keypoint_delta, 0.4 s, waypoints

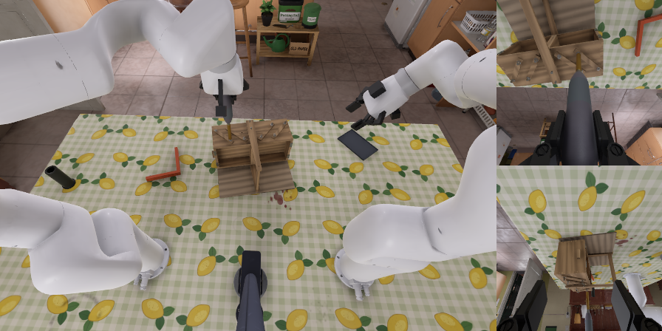R 353 542 556, -57 82 2, -3 0 -100, 75. L -64 436 529, -1 94 33, -100 -1 1, 31. Camera 796, 0 83 55, 100 0 0

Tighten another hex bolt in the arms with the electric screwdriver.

R500500500 L499504498530500500470499501
